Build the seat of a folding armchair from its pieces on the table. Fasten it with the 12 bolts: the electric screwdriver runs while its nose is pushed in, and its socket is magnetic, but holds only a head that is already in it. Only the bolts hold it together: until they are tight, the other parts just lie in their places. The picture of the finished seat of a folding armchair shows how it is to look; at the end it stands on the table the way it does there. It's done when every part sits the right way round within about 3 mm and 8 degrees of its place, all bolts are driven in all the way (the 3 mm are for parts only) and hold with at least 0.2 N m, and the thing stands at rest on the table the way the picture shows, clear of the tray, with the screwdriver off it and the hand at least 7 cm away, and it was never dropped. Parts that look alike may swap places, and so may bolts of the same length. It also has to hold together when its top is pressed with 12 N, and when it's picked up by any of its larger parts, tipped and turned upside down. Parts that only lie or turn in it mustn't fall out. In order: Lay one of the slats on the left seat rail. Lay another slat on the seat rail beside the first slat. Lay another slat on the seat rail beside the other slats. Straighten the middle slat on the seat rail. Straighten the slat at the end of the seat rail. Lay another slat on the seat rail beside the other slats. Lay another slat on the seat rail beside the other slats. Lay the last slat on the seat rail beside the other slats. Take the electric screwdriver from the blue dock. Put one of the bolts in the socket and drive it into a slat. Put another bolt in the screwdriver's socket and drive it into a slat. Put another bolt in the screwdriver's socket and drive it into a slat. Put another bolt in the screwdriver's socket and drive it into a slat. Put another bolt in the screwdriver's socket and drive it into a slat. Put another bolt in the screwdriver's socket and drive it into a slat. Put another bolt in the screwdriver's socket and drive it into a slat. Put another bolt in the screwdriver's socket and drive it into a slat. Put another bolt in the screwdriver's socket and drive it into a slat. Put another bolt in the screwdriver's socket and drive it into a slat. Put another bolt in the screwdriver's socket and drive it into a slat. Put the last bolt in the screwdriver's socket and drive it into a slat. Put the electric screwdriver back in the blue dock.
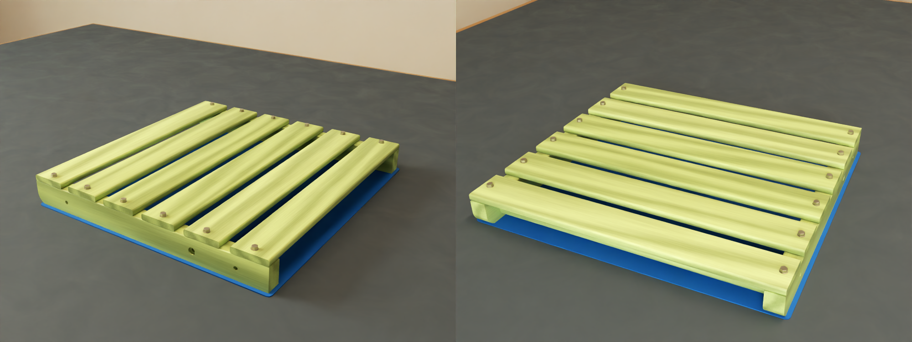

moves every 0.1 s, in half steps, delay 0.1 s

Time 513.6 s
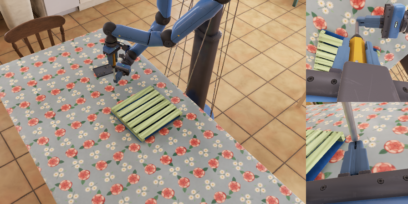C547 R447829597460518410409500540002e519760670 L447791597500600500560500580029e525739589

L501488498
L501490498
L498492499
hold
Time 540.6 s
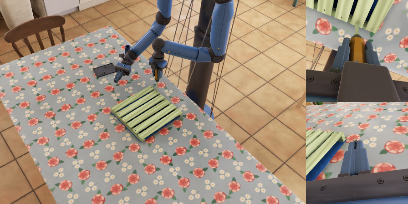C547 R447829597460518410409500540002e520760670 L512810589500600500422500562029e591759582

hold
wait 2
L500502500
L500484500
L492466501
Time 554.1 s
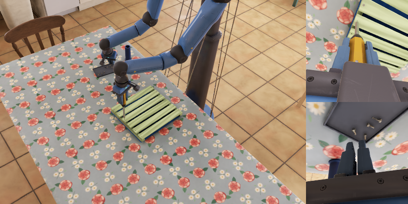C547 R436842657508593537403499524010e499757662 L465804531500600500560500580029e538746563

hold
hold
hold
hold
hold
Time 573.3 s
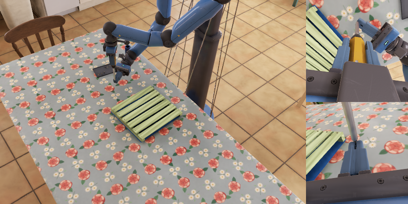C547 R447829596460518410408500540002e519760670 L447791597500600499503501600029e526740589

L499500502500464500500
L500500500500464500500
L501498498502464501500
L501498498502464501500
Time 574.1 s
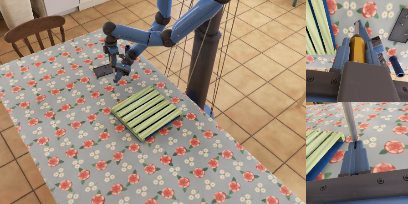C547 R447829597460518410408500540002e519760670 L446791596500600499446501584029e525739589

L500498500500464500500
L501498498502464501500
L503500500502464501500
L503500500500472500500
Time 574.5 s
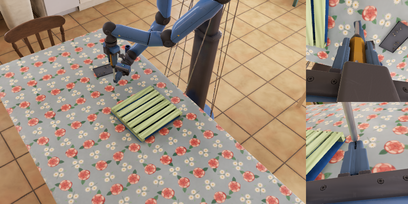C547 R447829597460518410408500540002e519760670 L446791596500600500425500566029e525740588

L500500500500486500500
hold
hold
hold
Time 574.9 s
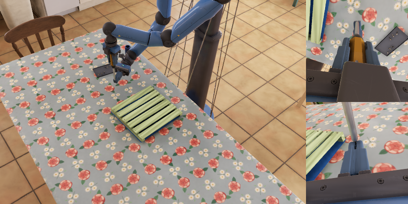C547 R447829597460518410408500540002e519760670 L446791596501600500421501561029e525739588

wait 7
L502496501
L502492501
L500490500
L500490497
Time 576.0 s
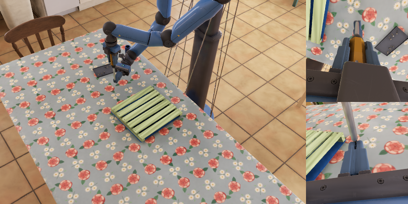C547 R447829597460518410408500540002e519760670 L447790596500600500421500562029e525739588

L500490497
L500490497
L500492497
hold
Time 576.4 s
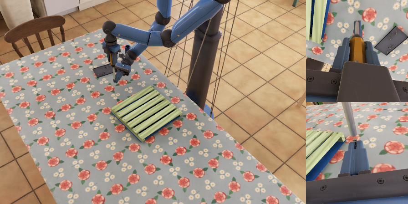C547 R447829597460518410408500540002e519760670 L446789596500600500421500562029e525739588

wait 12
L502500501
L505504504
L505506504
L503504502
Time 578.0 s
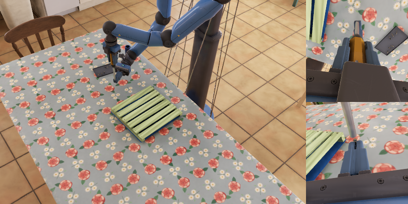C547 R447829597460518410408500540002e519760670 L447790596500600500421500562029e526740588

L502504501
hold
L500500500
L500500500
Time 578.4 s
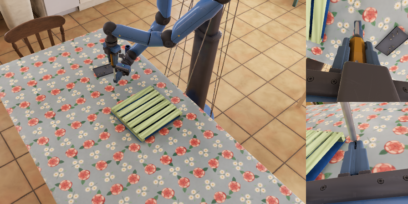C547 R447829597460518410408500540002e519760670 L447791596500600500421500562029e526740588

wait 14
L499498502
hold
hold
hold
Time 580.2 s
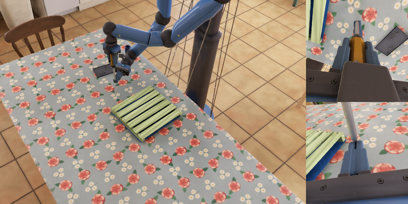C547 R447829597460518410408500540002e519760670 L447791596500600500421500562029e526740588

L503498500500504500500
L502498501500518500500
L500500503500530500500
L499500502500536500500
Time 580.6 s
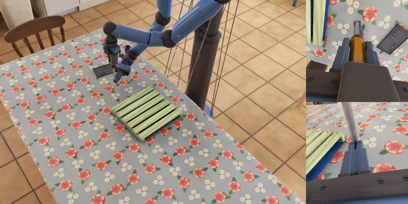C547 R447829597460518410408500540002e519760670 L447791596500600499429500571029e526740589

L498500499501538498500
L500500497501536498500
L503500500500536500500
L504500501499536502500
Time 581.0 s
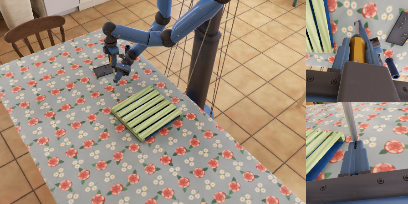C547 R447829597460518410408500540002e519760670 L446791596500600500452500588029e525739588

L503500502500536500500
L500500503501536498500
L499500502501536498500
L500500500500536500500
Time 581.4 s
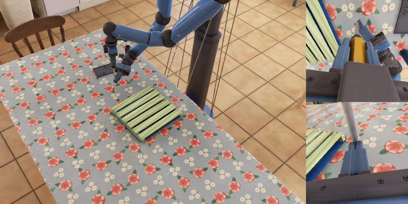C547 R447829597460518410408500540001e519760670 L447791597500600500478500598029e525739589

L500500500500536500500
L503498500500536500500
L503498500500536500500
L503500500500534500500
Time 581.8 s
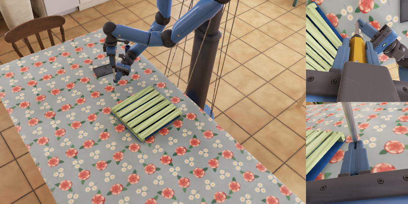C547 R447829596460518410408500540002e519760670 L447791596500600500506500600029e526740589

L502500501500534497500
L502500501498536499500
L500498500500536500500
L501498498501536498500
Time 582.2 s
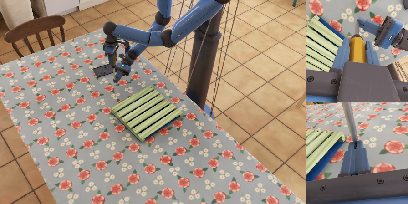C547 R447829597461518410408500540002e519760670 L447791597500600499530501595029e526740589

L503498500498536499500
L502498501498536499500
L502498501498532499500
L501498498498518499500
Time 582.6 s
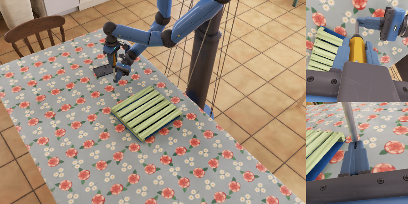C547 R447829596460518410408500540002e519760670 L447791597500600499557501582029e526740589

L501498498
hold
R502500501 L501496498498500499500
hold
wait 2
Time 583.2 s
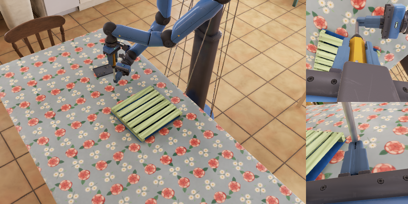C547 R447829596460518410408500540001e519760670 L447791596500600500559500581029e526740589

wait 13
R500500500500500500515
R500500500500500500508
L502498501
hold
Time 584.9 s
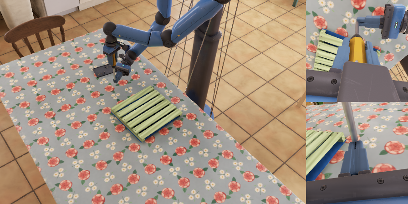C547 R447829596461518410408500540001e519760670 L447791596500600500559500581029e526740589

hold
hold
hold
hold
hold
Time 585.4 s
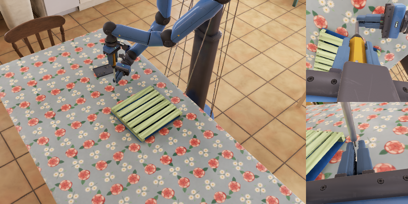C547 R447829596460518410408500540009e519760670 L447791597500600499559501581029e525740589

hold
R502500504
R507504518
R512510531504500498500 L503498500
R505514544520498493500 L517500498
R494516551537496488500 L533500492
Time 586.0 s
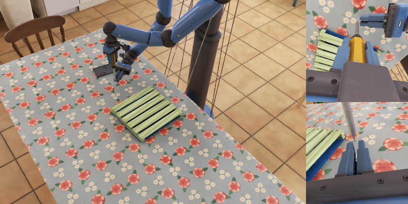C547 R448831601461521410408500540009e524759671 L447791596500600499559501581029e527741589

R488514556545498484500 L548502489
R486514559549498482500 L562504487
R483516560552498481500 L569508484
R482516564557498480500 L576510482
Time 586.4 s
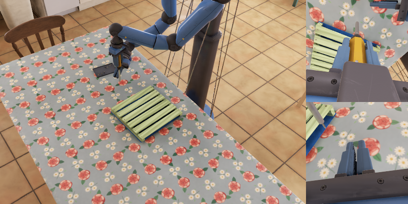C547 R445834614468555423407498538009e530759672 L459792594500600499559501581029e539748587

R482514571560496480500 L582510481
R479512579562496477500 L587510480
R478512583565496476500 L591512478501500498500
R477510585565496476500 L592514477
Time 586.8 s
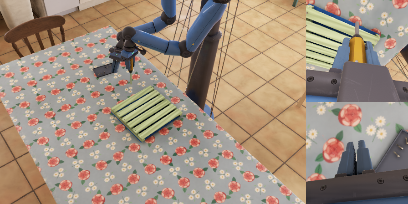C547 R440837631480587455406497535009e524759671 L477795589500600499559501581029e557756584

R479508584566496475500 L594514478
R479506584566496475500 L593514479
R481502583565496476500 L590514480
R483502577562496477500 L591512478
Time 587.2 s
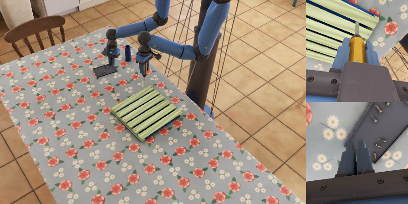C547 R436838650498600501405498531009e509759667 L498798585500600500559500581029e577759583

R485506566556496479500 L590510477
R490514543536496485500 L578508479
R497522518519496492500 L562508484
R501518506 L540510490
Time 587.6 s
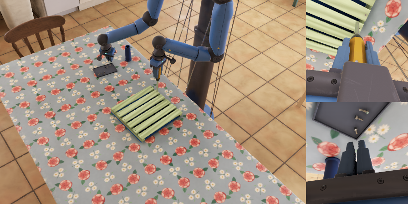C547 R433840662510593534404499529009e497757663 L516801580500600500559500581029e595759583

L520512497
L506510499
L502506501
L502502501
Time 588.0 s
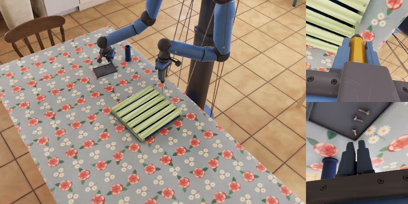C547 R433842662510593536404499528009e496757663 L520803579500600500559500581029e598758584

L502500501
L503500500
R500500500
hold
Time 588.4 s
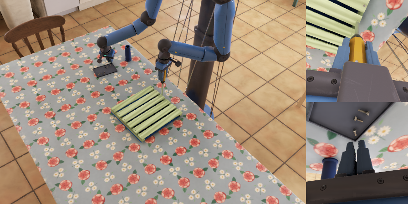C547 R433842662510593536404500528009e496757663 L520804579500600500559500581029e598758584

hold
hold
hold
hold
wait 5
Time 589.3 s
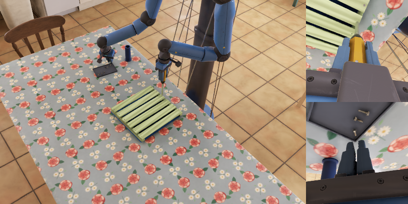C547 R433842662510593536404500528009e496757663 L520804579500600500559500581029e598758584

hold
hold
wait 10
R500500500500500500503
R500510500500500500503 L499500502
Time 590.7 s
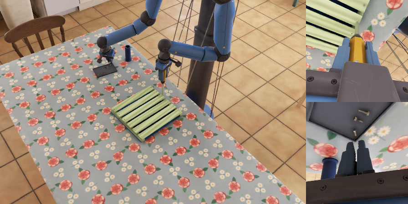C547 R433842662510593536404500528009e496757663 L520804579500600500559500581029e598758584

R500524500500500500503 L499502502
R500524500500498500494 L500504500
R500514500 L500504500
R500506500 L502504501
